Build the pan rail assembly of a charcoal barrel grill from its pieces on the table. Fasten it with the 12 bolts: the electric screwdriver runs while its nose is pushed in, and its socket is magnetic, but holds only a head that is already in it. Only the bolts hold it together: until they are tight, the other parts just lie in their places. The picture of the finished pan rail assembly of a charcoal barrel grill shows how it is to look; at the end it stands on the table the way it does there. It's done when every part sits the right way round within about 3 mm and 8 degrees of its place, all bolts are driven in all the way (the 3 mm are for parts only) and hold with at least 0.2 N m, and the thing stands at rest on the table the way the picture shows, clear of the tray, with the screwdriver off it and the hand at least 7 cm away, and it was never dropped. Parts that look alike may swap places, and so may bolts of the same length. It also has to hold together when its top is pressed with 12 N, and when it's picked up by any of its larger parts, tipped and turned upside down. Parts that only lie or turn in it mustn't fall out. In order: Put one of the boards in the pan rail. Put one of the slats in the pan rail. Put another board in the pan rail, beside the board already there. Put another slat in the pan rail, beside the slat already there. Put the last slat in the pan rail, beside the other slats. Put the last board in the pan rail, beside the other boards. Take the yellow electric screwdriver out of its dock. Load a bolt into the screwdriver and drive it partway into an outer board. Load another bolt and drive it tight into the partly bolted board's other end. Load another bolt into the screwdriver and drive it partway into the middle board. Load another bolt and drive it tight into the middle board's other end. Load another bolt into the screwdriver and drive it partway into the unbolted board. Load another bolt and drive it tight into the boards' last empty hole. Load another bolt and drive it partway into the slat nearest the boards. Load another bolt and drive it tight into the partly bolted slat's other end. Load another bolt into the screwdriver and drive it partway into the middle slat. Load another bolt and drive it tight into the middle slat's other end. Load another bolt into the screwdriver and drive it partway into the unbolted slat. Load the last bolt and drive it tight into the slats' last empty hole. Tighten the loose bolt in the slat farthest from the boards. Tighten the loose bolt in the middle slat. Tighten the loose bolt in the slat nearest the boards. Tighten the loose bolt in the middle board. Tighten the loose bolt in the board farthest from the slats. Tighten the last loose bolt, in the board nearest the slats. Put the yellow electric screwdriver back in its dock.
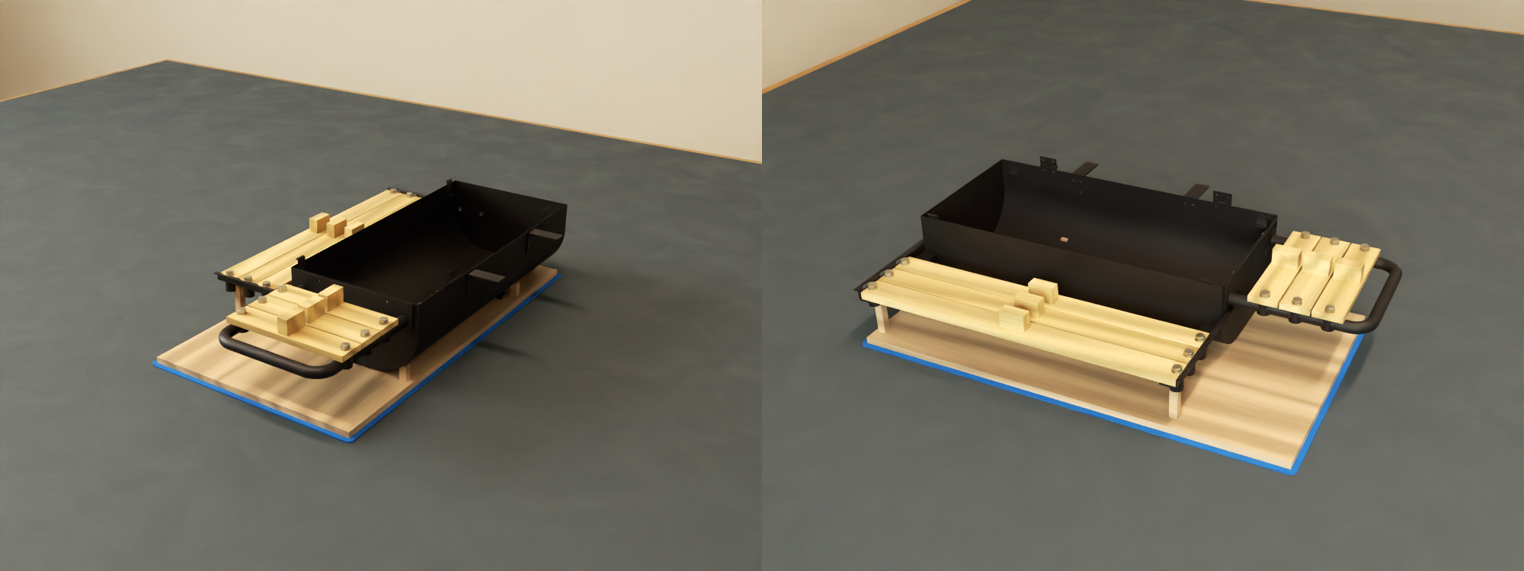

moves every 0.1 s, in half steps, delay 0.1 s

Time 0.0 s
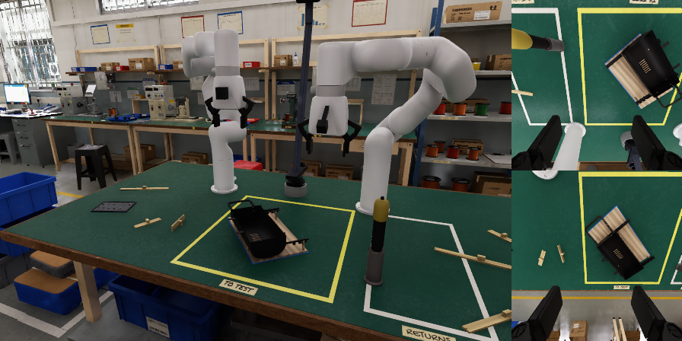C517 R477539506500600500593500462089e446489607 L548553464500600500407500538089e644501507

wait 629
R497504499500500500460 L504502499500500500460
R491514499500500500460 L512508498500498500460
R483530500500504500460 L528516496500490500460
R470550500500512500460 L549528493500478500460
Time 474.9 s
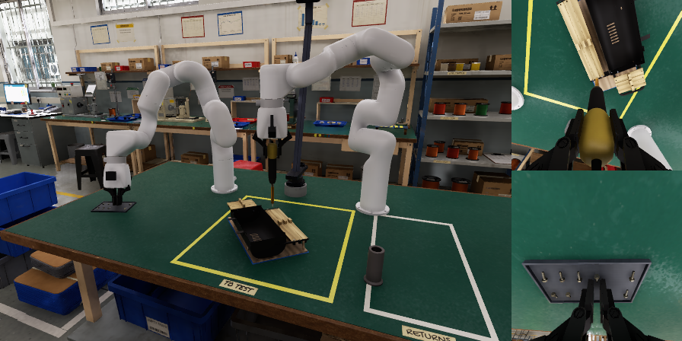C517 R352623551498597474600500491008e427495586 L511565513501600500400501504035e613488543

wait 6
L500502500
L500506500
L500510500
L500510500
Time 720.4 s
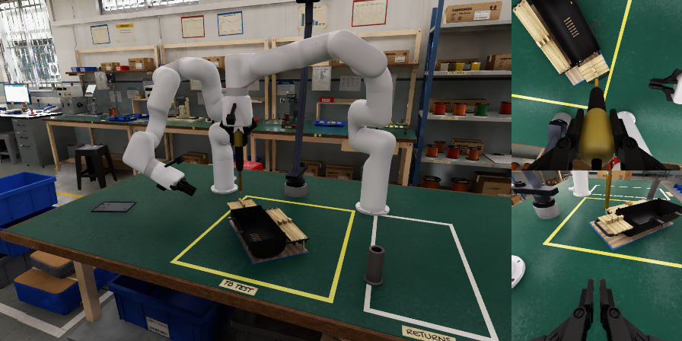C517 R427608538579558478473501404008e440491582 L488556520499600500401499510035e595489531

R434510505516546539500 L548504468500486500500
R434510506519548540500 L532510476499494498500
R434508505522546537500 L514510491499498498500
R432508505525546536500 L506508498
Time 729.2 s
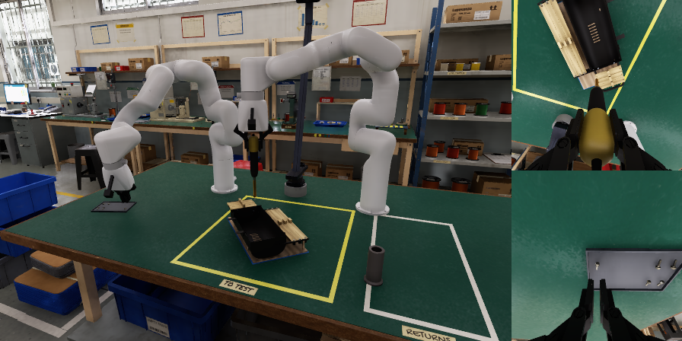C517 R363618546502597526400501507008e433495576 L496559515500600500400500503035e600488534

hold
hold
hold
hold
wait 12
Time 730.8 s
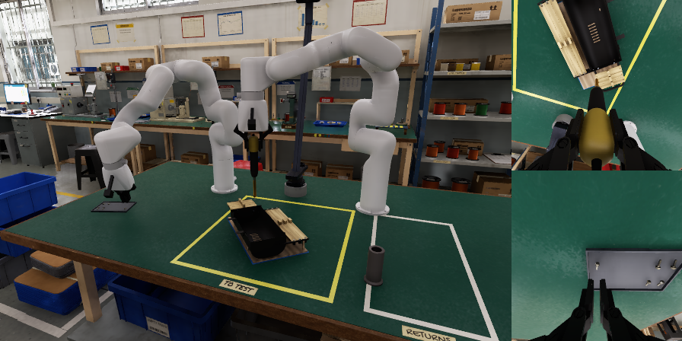C517 R363618546502597526400501507008e433495576 L496559515500600500400500503035e600488534

hold
hold
hold
hold
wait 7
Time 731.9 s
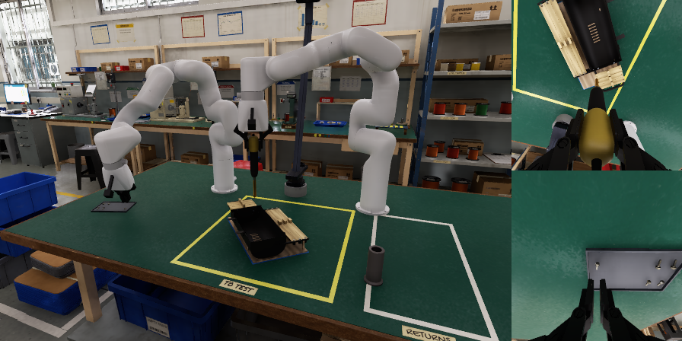C517 R363618546502596526400501507008e433495576 L496559515500600500400500503035e600488534

hold
hold
hold
hold
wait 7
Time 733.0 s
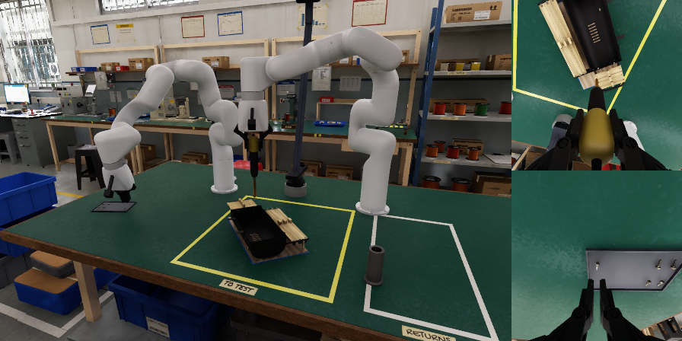C517 R363618546502596526400501507008e433495576 L496559515500600500400500503035e600488534

hold
hold
hold
hold
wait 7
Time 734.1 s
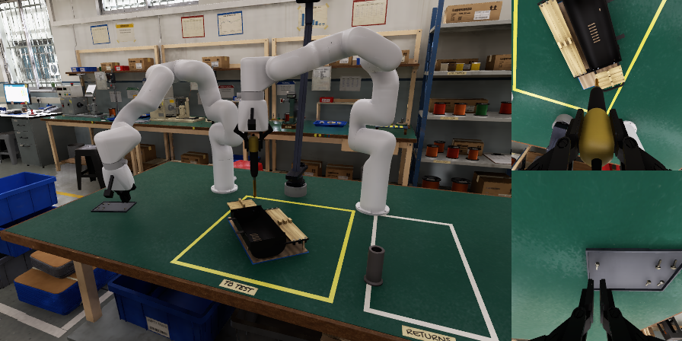C517 R363618546502596526400501507008e433495576 L496559515500600500400500503035e600488534

hold
hold
hold
hold
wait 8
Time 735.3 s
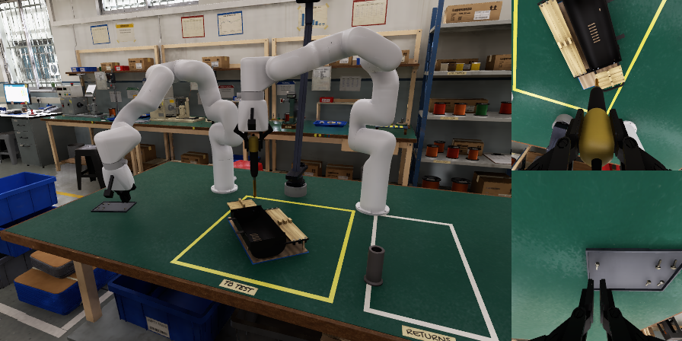C517 R363618546502596526400501507008e433495576 L496559515500600500400500503035e600488534

hold
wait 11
R500502500 L500500500
R500508500 L499504498
R500516500498502501500 L499510498
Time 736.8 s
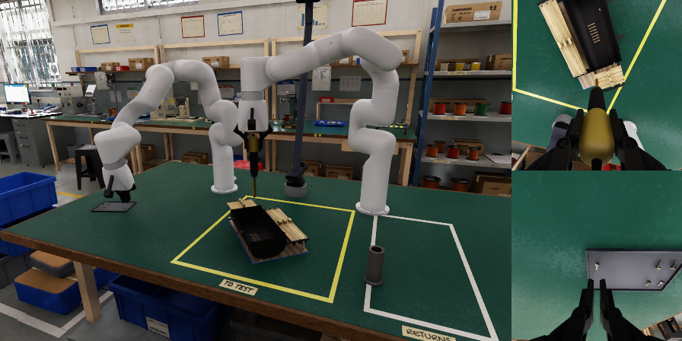C517 R363618546502597526400501507008e433495576 L495560515500600500400500503035e600488534

R500522500 L499514498
R500524500500502500500 L499516498
R499520498500502500500 L499512498
R499512498 L500508500
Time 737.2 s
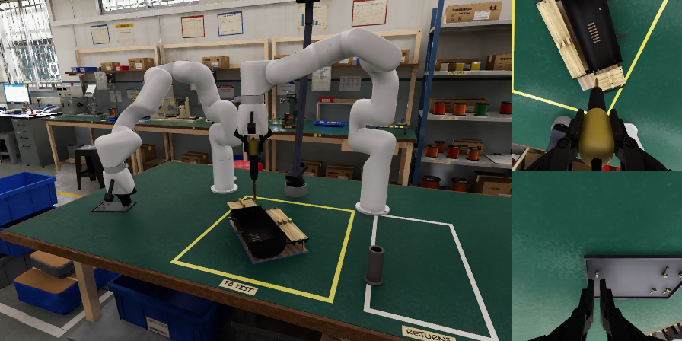C517 R363623546503597526400501509008e431497574 L495563515500600500400500503035e600488534

hold
hold
hold
hold
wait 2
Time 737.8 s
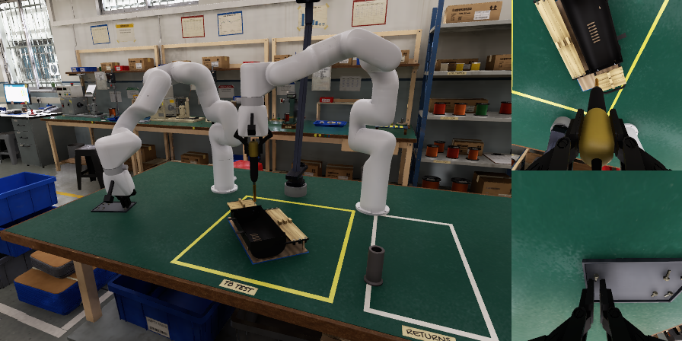C517 R363623546503597525400500509008e431497574 L495563515500600500400500503035e600488534

hold
hold
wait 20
L500500500
L502504499
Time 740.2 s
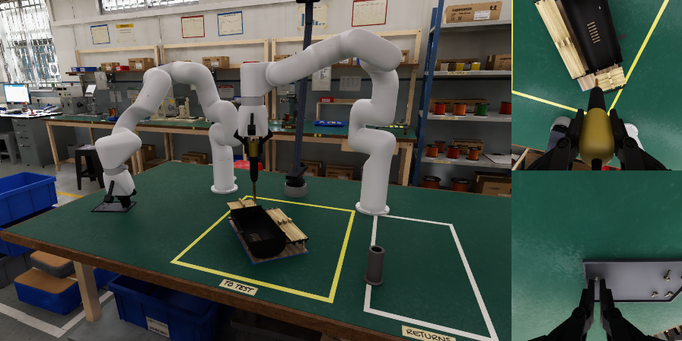C517 R363623546503597525400500509007e431497574 L495563515500600500400500503035e600488534

L502506499
L500506500
hold
L500502500
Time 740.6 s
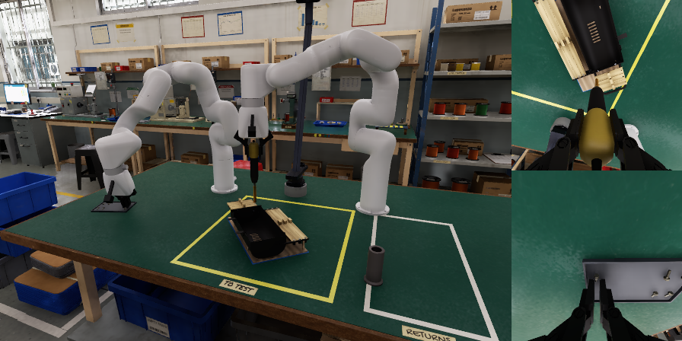C517 R363623546503597525400500509007e431497574 L495565515500600500400500503035e600488534

hold
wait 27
R500502500
R500504500 L500500500
hold
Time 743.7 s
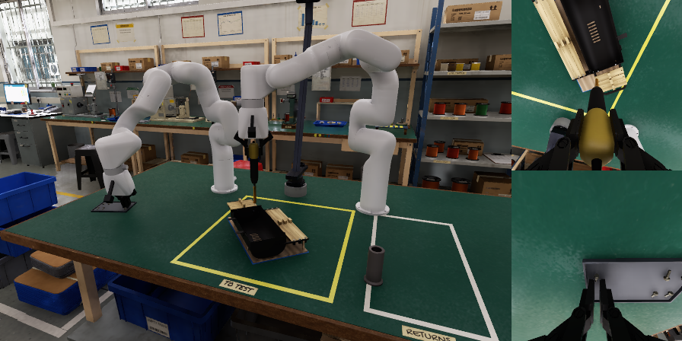C517 R363623546503597525400500509007e430497574 L495565515500600500400500503035e600488534

R502504499 L500502500
L500502500
R502504499 L500502500
L500502500
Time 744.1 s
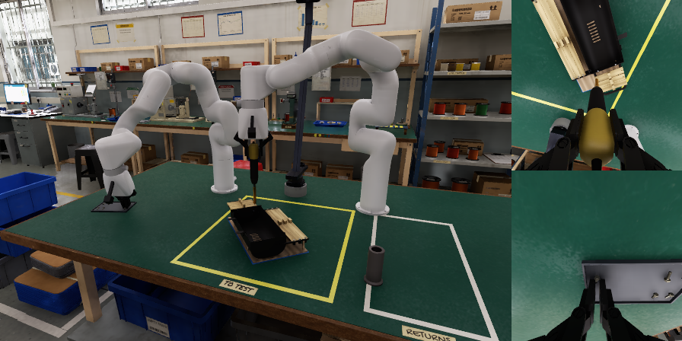C517 R363624546503597525400500509007e430497574 L495565515500600500400500503035e599488534

hold
R502502499500500500495
hold
hold
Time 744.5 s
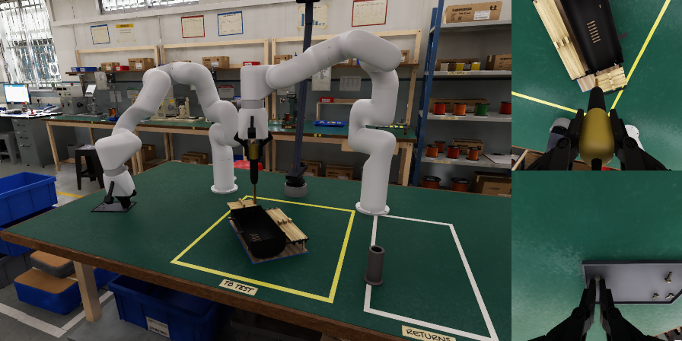C517 R363624546502597525400500509004e430497574 L495565515500600500400500503035e599488534

hold
hold
L500500500
hold
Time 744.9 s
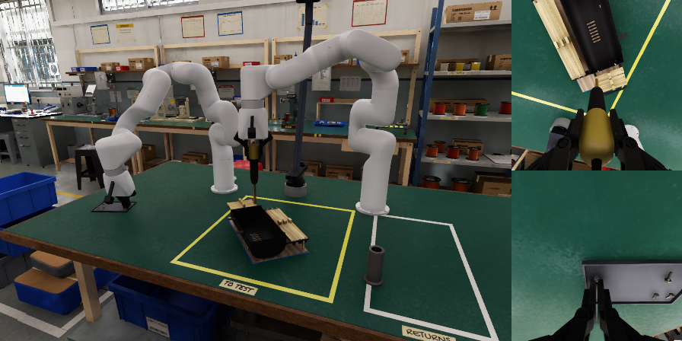C517 R363624546502597525400500509002e430497573 L495565515500600500400500503035e599488534

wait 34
R500500500
R500490500 L500502500
R504480501 L500504500
R518470498 L500508500
R536470494496496499500 L500510500
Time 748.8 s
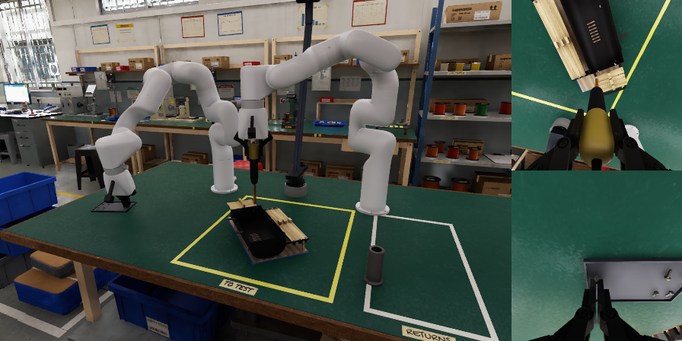C517 R363621546502597525400500509002e432496575 L495565515500600500400500503035e599488533

R564476490487484500500 L502510499
R581486490477472500500
R591492489465462498500 L503508501
R583492489460458495500
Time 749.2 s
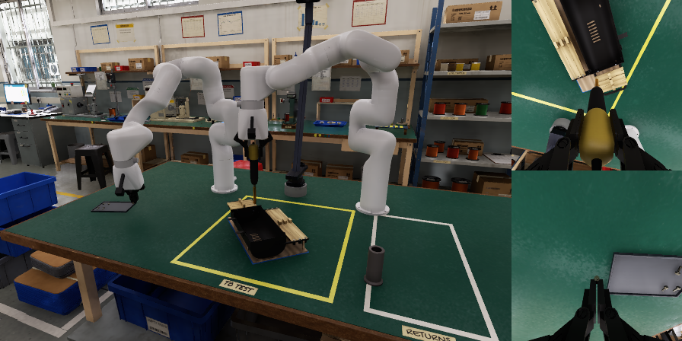C517 R379617544500599511400501491002e444490586 L495566515500600500400500503035e599488533

R579492489459454491500
R579494489460454489500
R578496491461454486500
R580496493462454482500 L502508499
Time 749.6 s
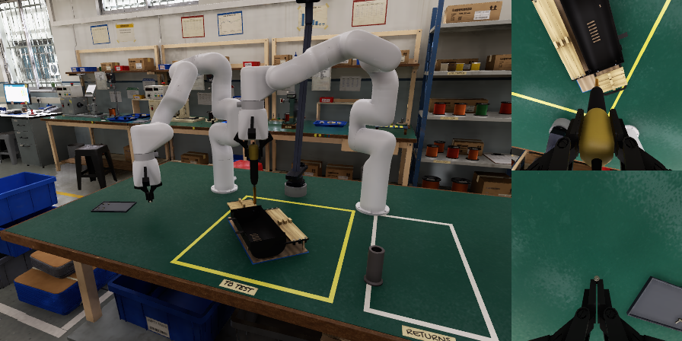C517 R395616542508598484408501460002e455487596 L495566515500600500400500503035e599488534

R582494492463454479500
R581490490465454474500
R583490489466452472500
R581490490470454470500
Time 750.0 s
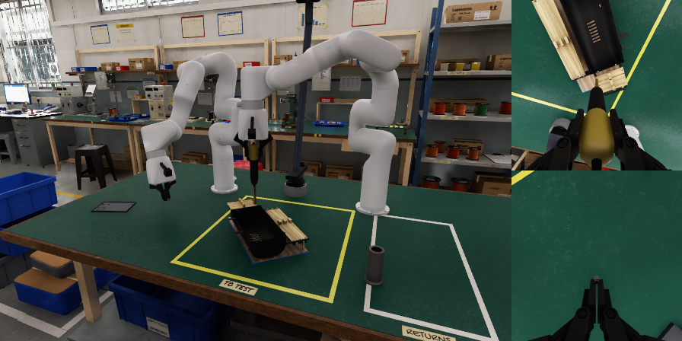C517 R412614540531589467427501432002e457487602 L495566515500600500400500503035e599488534

R585488493473454467500
R587486492475452464500
R583488494478454463500
R585490495481452460500 L500504500
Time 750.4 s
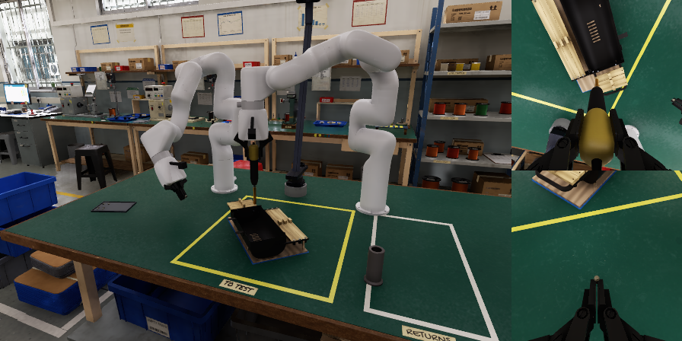C517 R428612538557575467449500414002e452488597 L495566515500600500400500503035e599488534

R581490494485452459500 L500498500
R583490496488452460500 L500490500
R583492496491460463500 L501482497
R582492496496468470500 L501472496
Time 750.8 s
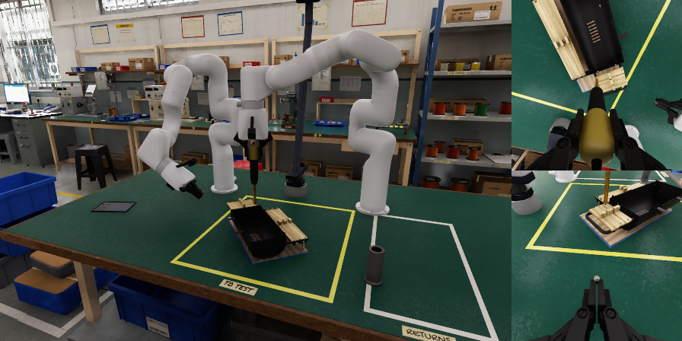C517 R445610537583554483479500402002e444490582 L496566515500600500400500503035e600488534

R569494497499478479500 L499472492
R552496498500488489500 L501486491
R535498498 L500494494
R523496498499498498500
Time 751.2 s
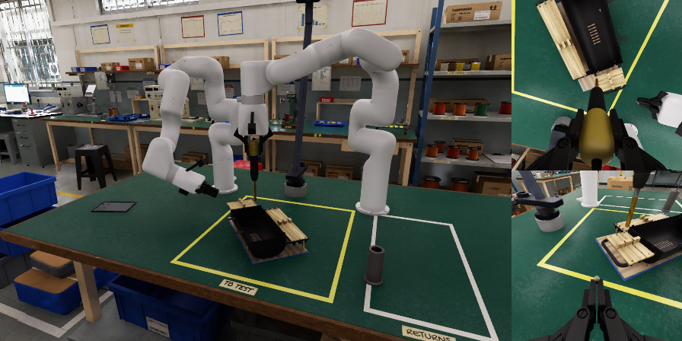C517 R458609536590542494493501400002e444492577 L496562513500600500400500503035e600488534

hold
L500498500
hold
hold
hold
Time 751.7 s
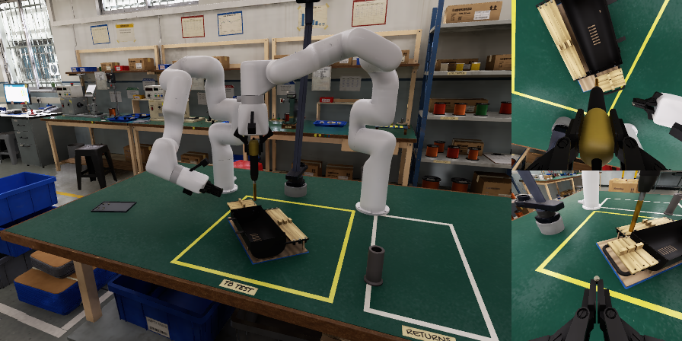C517 R460609536591542494494501400002e444491578 L496562513500600500400500503035e600488534

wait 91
L493496505
L485494512500504500500
L472490523500514500500
L458488530500526500500
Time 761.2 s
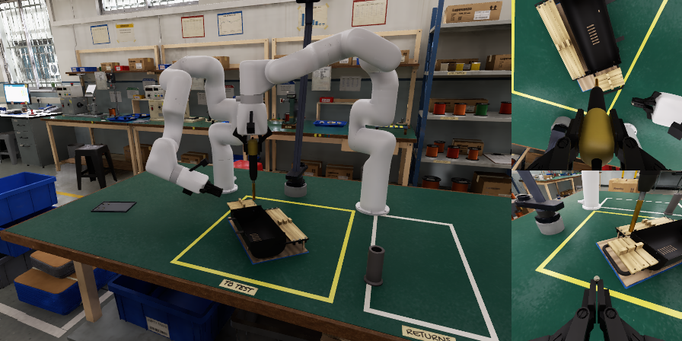C517 R460609536591542494494501400002e444491578 L493561515500600500400500508035e598489532

L442482540500542500500
L431480550500556500500
L427478556499564503500
L423478557501566502500
